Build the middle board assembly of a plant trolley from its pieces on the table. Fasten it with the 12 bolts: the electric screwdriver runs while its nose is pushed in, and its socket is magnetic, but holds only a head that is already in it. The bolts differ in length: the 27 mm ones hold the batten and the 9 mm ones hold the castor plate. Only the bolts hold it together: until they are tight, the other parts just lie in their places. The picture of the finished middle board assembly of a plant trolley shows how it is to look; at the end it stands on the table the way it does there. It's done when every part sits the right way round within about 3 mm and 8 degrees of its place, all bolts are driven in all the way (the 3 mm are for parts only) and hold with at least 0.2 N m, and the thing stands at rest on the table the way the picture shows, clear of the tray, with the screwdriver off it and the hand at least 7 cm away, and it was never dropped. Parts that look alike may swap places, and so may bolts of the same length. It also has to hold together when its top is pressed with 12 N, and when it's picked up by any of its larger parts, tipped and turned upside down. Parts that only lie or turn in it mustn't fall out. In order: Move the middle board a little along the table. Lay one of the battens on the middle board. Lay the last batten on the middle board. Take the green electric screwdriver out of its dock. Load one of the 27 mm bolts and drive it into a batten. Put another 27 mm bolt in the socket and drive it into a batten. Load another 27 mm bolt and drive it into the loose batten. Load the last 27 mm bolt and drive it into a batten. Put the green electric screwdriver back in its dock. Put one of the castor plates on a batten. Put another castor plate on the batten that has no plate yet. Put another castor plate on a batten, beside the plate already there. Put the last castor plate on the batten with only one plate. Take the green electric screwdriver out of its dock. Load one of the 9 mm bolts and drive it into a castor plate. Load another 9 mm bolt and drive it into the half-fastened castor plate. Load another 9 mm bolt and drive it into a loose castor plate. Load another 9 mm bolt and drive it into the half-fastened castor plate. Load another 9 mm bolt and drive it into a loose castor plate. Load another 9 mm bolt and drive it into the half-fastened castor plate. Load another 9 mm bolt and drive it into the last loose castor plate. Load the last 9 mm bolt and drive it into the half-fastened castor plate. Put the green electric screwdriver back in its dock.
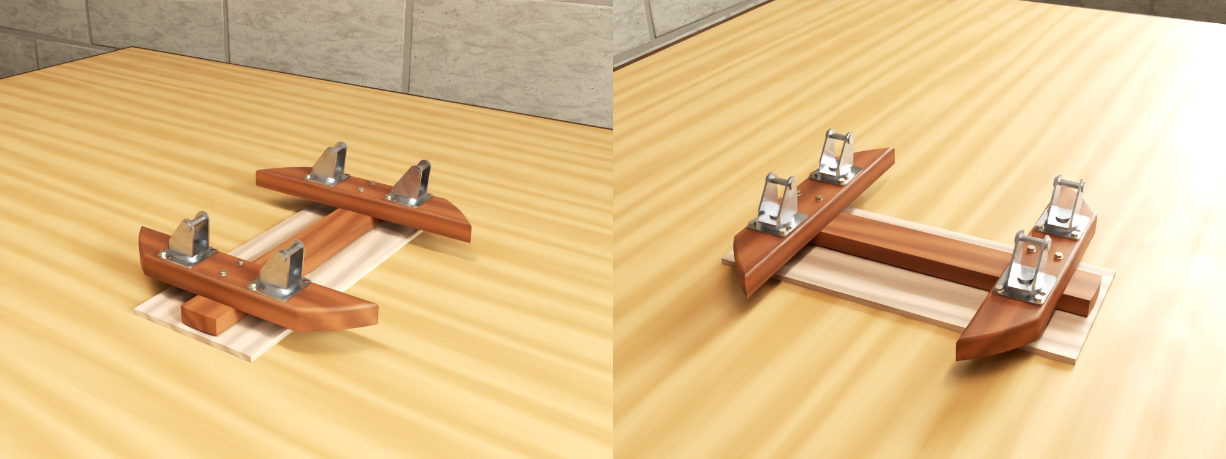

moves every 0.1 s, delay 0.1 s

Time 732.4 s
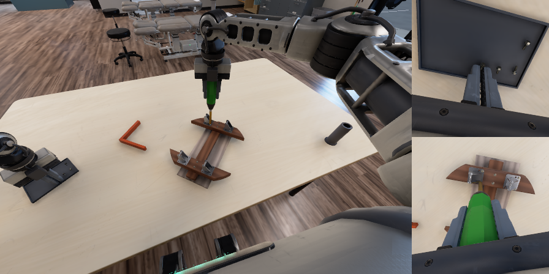C550 R505582365500600500600500497033e561525320 L366629303500600500559500581004e377553236 E485550

R501499499 L499501501
R501499500 L498501501
R501499501 L497501502
R500500501 L497501502501500501495
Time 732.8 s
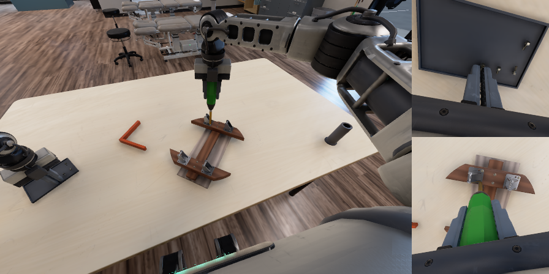C550 R505582365499600500600501497033e562525320 L365629304500600500559500581004e377553236 E485550

R499501500 L498502501
R499501500
hold
R500499500
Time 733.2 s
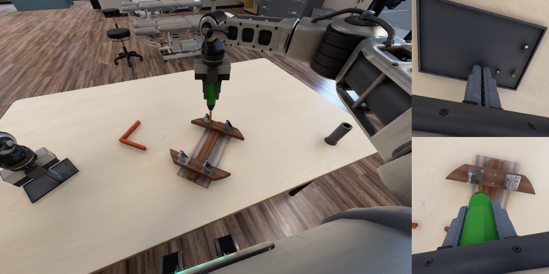C550 R505583365499600500600501497033e561525320 L365629304500600500559500581002e377553236 E485550

hold
hold
hold
hold
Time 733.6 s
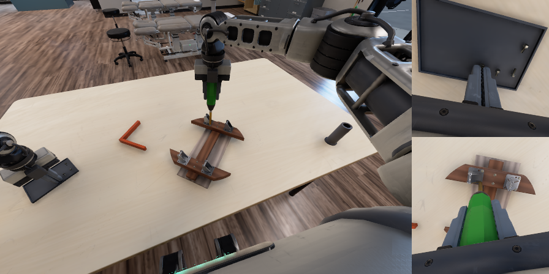C550 R505583365499600500600501497033e562525320 L365629304500600500559500581002e377553236 E485550

hold
hold
hold
hold
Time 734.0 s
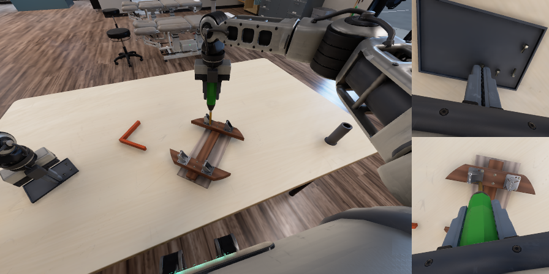C550 R505583365499600500600501497033e562525320 L365629304500600500559500581002e377553236 E485550

hold
hold
hold
hold
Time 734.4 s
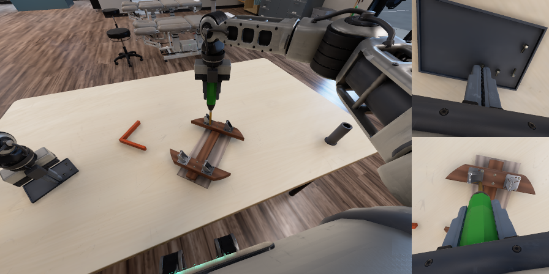C550 R505583365499600500600501497033e562525320 L365629304500600500559500581002e377553236 E485550

hold
hold
hold
hold
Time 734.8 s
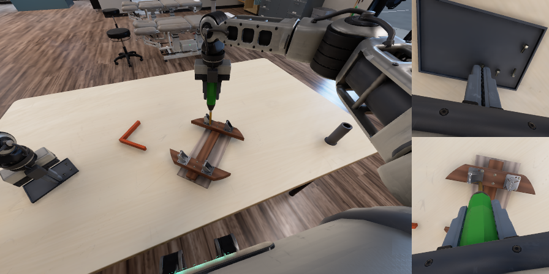C550 R505583365499600500600501497033e562525320 L365629304500600500559500581002e377553236 E485550

hold
hold
hold
hold
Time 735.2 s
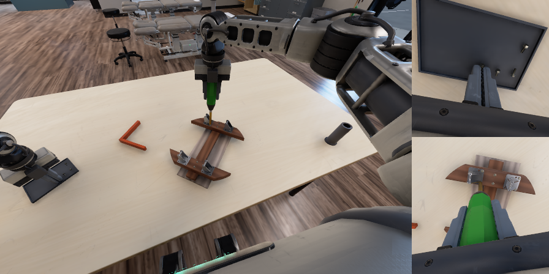C550 R505583365499600500600501497033e562525320 L365629304500600500559500581002e377553236 E485550

hold
hold
hold
hold
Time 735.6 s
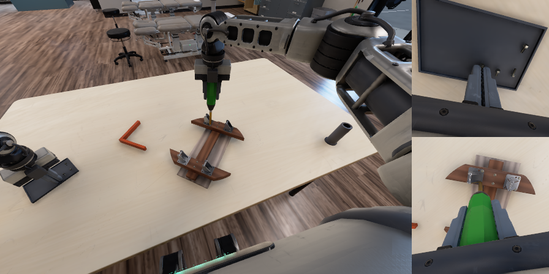C550 R505583365499600500600501497033e562525320 L365629304500600500559500581002e377553236 E485550

hold
hold
hold
hold
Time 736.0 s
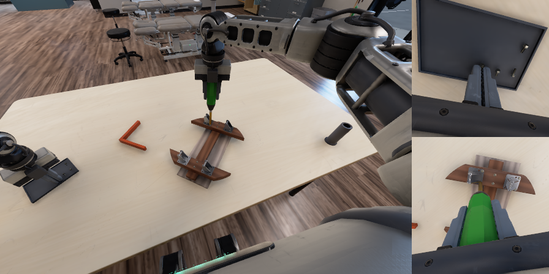C550 R505583365499600500600501497033e562525320 L365629304500600500559500581002e377553236 E485550

hold
hold
hold
hold
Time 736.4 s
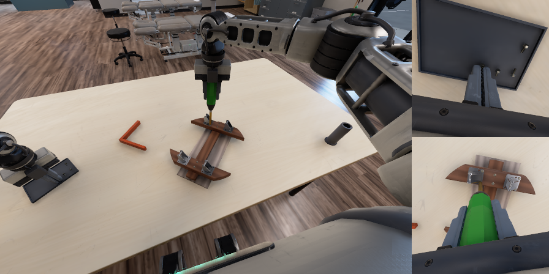C550 R505583365499600500600501497033e562525320 L365629304500600500559500581002e377553236 E485550

hold
hold
hold
hold
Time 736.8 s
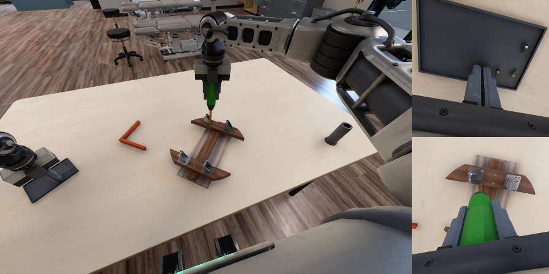C550 R505583365499600500600501497033e562525320 L365629304500600500559500581002e377553236 E485550

hold
hold
hold
hold
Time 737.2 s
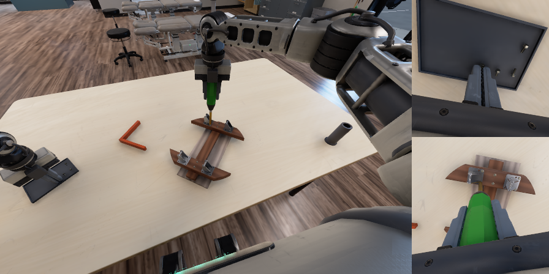C550 R505583365499600500600501497033e562525320 L365629304500600500559500581002e377553236 E485550

hold
hold
hold
hold
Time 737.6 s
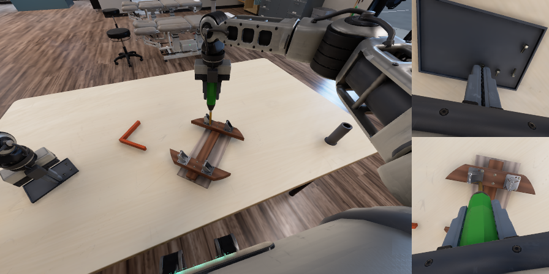C550 R505583365499600500600501497033e562525320 L365629304500600500559500581002e377553236 E485550

hold
hold
hold
hold
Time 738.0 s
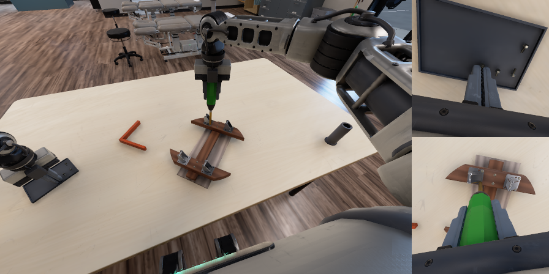C550 R505583365499600500600501497033e562525320 L365629304500600500559500581002e377553236 E485550

hold
R500500500 L500500500
R500503500 L500496500
R500505500 L500489500
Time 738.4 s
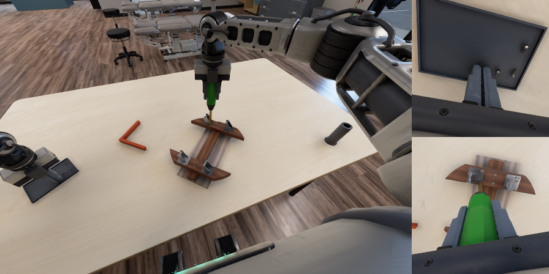C550 R505583365499600500600501497033e562526320 L365629304500600500559500581002e377553236 E485550

R500507500 L500480500
R500508500 L502475500500502499500
L509473501502505497500
L517475501505509494500
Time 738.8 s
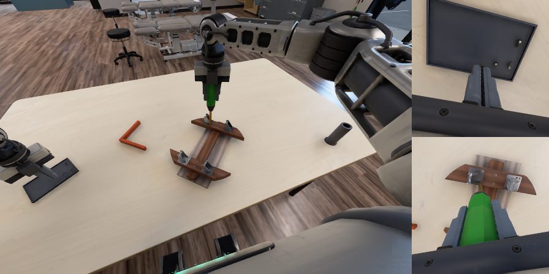C550 R505584365499600500600501497033e561526320 L366620304500600501561499579002e375549233 E485550

L528480503509514492500
L537486504512518489500
L544491504514521488500
L547492504516523487500
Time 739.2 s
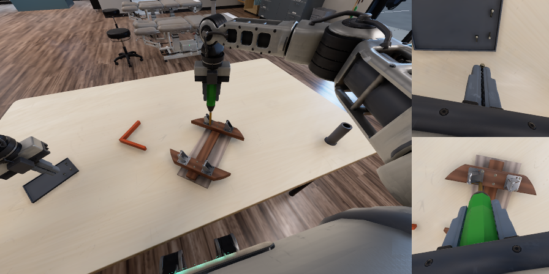C550 R505584365500600500600500497033e561526320 L377613305512599512573483566002e374547228 E485550

L548493503518523488500
R500505500 L547493502520523489500
L547492502521522490500
R500507500 L545491501523521491500
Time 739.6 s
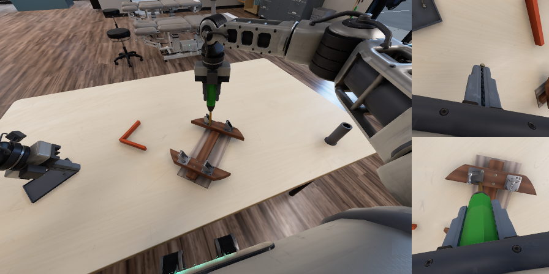C550 R505584365500600500600500497033e561526320 L399609306538587531585454525002e373546219 E485550

R500505500 L543491499524520492500
R501505500 L542491497525518493500
L540491497526517494500
L538491496527516495500
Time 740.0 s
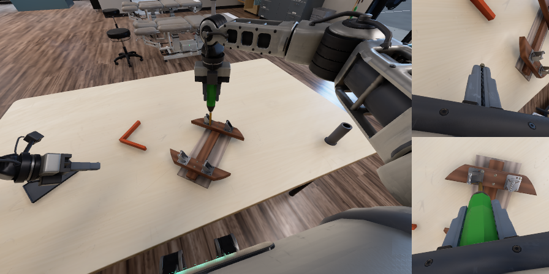C550 R505585365499600500600501497033e562526320 L418605305558568545581444481002e373546213 E485550

L536490494528515495500
R500505500 L534490492529513496500
L533490491530511497500
L531489489531510497500
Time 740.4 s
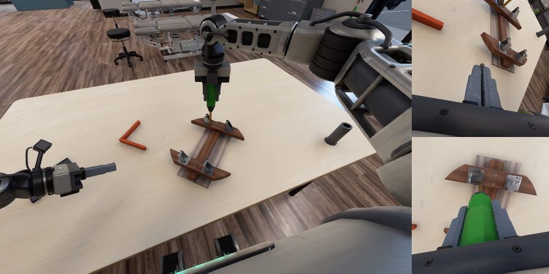C550 R505585365499600500600501497033e561526320 L434601302572543555570456444002e375551208 E485550

R500506500 L528489487532508497500
R500505500 L525490486531506498500
L521491487527504499500
L516492489522503499500
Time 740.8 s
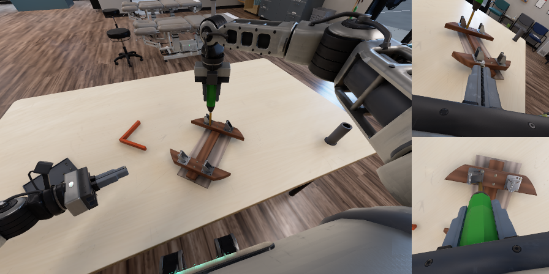C550 R505585365500600500600500497033e561526320 L444596298578517560562480424002e380561201 E485550

R500506500 L511495492516502499500
R500505500 L506498496510501499500
L503499499
hold
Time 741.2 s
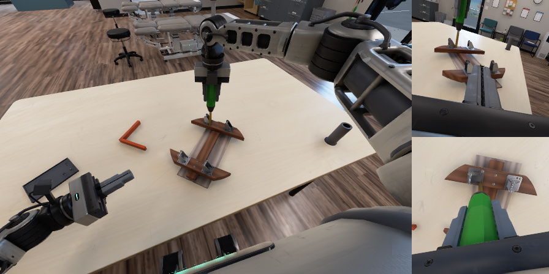C550 R505585365500600500600500497033e561526320 L449594294580500560560500420002e387570195 E485550

hold
hold
hold
hold
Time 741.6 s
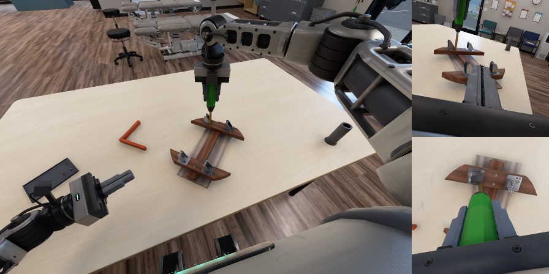C550 R505585365500600500600500497033e561527320 L449594294580500560560500420002e387570195 E485550

hold
hold
hold
hold
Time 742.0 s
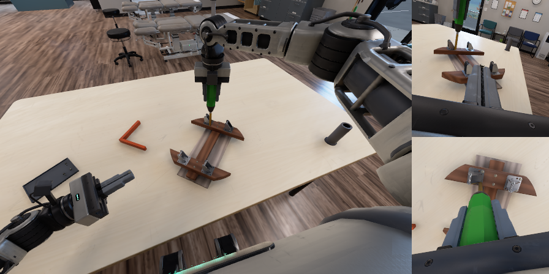C550 R505585365500600500600500498033e561527320 L449594294580500560560500420002e387570195 E485550

hold
hold
hold
hold
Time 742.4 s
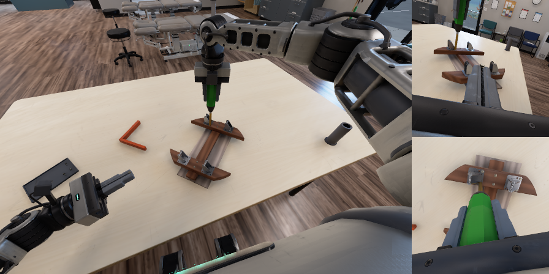C550 R505585365500600500600500497033e561527320 L449594294580500560560500420002e387570195 E485550

hold
hold
hold
hold
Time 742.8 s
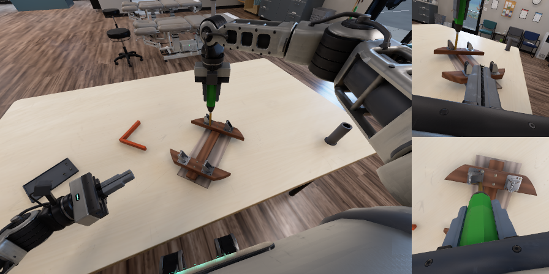C550 R505585365500600500600500497033e561527320 L449594294580500560560500420002e387570195 E485550

hold
hold
hold
hold
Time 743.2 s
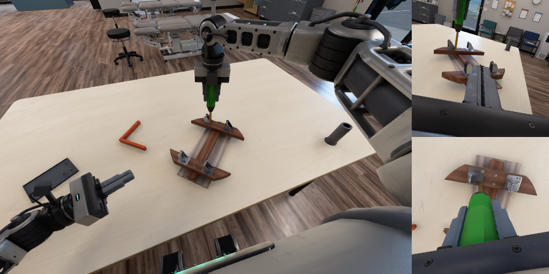C550 R505585365500600500600500497033e561527320 L449594294580500560560500420002e387570195 E485550

hold
hold
hold
hold
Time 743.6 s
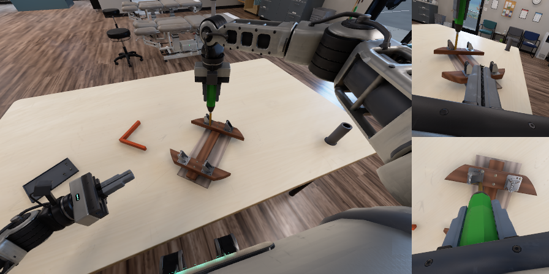C550 R505585365500600500600500497033e561527320 L449594294580500560560500420002e387570195 E485550

hold
hold
hold
R500505500
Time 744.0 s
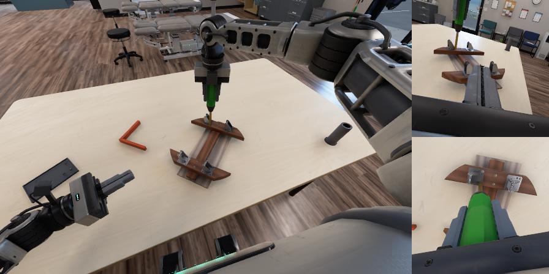C550 R505585365500600500600500497033e561527320 L449594294580500560560500420002e387570195 E485550

hold
hold
hold
hold
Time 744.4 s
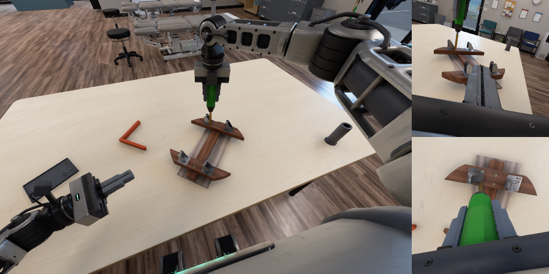C550 R505585365500600500600500497033e561527320 L449594294580500560560500420002e387570195 E485550

R500505501
hold
hold
R500505500
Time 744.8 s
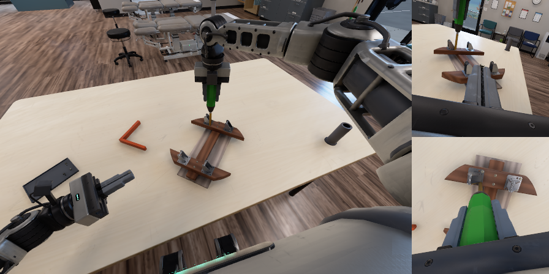C550 R505585365500600500600500497033e561527320 L449594294580500560560500420002e387570196 E485550

hold
hold
R501506500
hold
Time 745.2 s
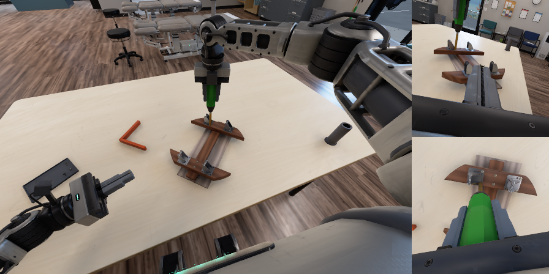C550 R505585365500600500600500497033e561527320 L449594294580500560560500420002e387570196 E485550

hold
hold
hold
hold
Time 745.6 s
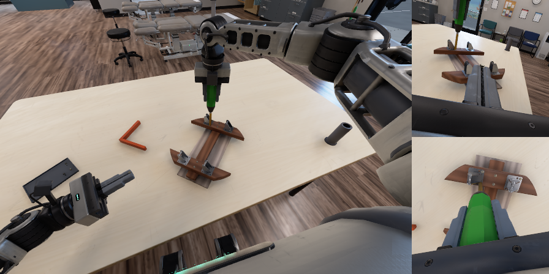C550 R505585365499600500600501497033e561527320 L449594294580500560560500420002e387570196 E485550

hold
hold
hold
hold
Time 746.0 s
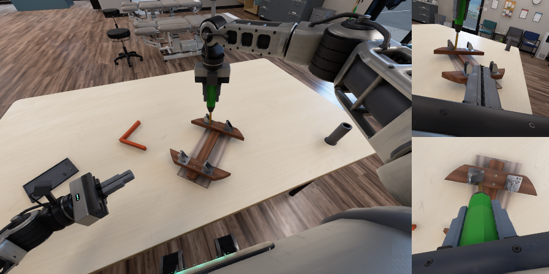C550 R505585365499600500600501497033e561527320 L449594294580500560560500420002e387570196 E485550

hold
hold
hold
hold
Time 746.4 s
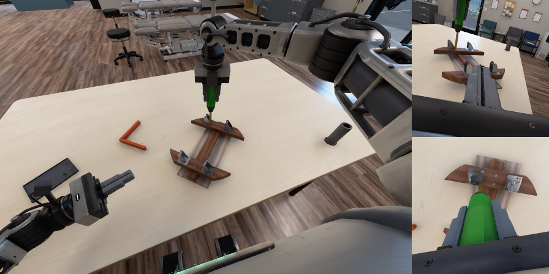C550 R505585365499600500600501497033e561527320 L449594294580500560560500420002e387570196 E485550

hold
hold
hold
hold
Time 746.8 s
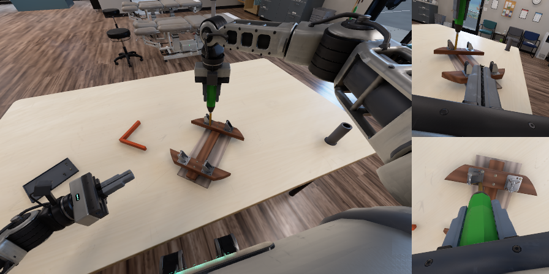C550 R505585365499600500600501497033e561527320 L449594294580500560560500420002e387570196 E485550

hold
hold
hold
hold
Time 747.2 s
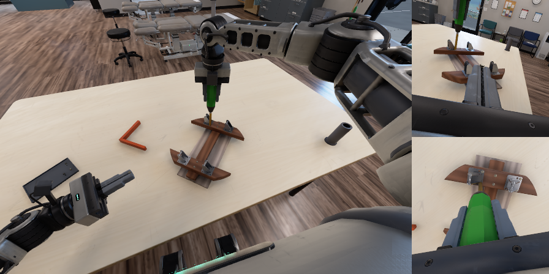C550 R505585365499600500600501497033e561527320 L449594294580500560560500420002e387570196 E485550

hold
hold
hold
hold
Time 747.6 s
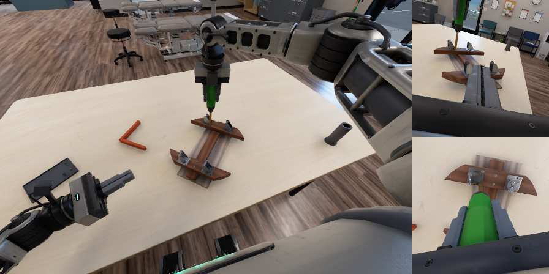C550 R505585365499600500600501497033e561527320 L449594294580500560560500420002e387570196 E485550

hold
hold
hold
hold
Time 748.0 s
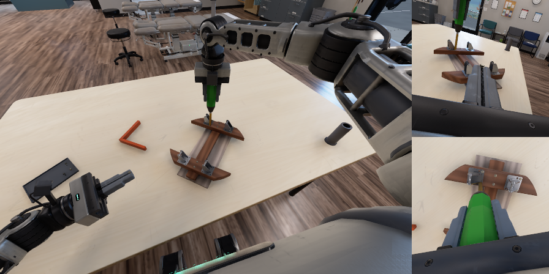C550 R505585365499600500600501497033e561527320 L449594294580500560560500420002e387570196 E485550

hold
R500503500500499500500
R500499500500497500500
R500498498502496499500
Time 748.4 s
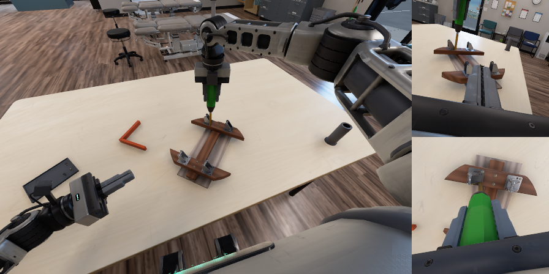C550 R505585365499600500600501498033e561527320 L449594294580500560560500420002e387570196 E485550

R499499491508498499500
R498501485513500498500
R498502481516500497500
R497503480518500497500e513491497
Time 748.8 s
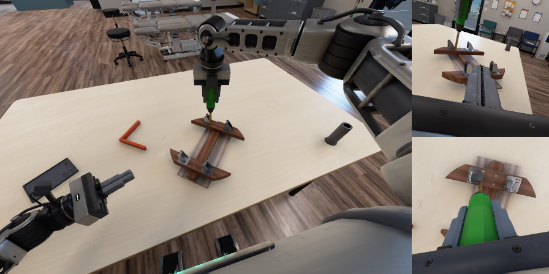C550 R504584361501599511600499501033e566525319 L450594294580500560560500420002e387570195 E485550

R498504479518500497500
R498502482515500498500
R499497489510500499500
R499493495505500499500
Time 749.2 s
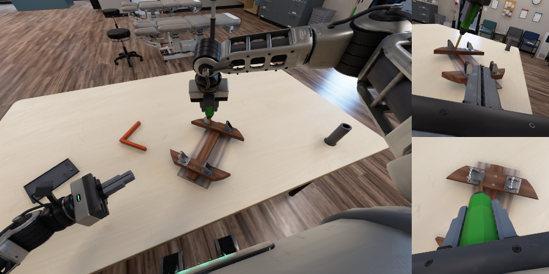C550 R503587352505592538600495500033e570523318 L449595294580500560560500420002e387571195 E485550

hold
R499497498
hold
hold
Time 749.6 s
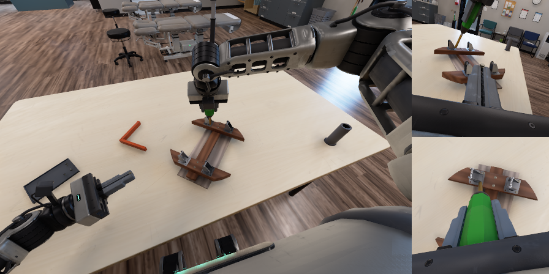C550 R503585351505591540600494500033e570522318 L449595294580500560560500420002e387570195 E485550

hold
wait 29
R500498500
R500494502499500500500
R500490504496500501500
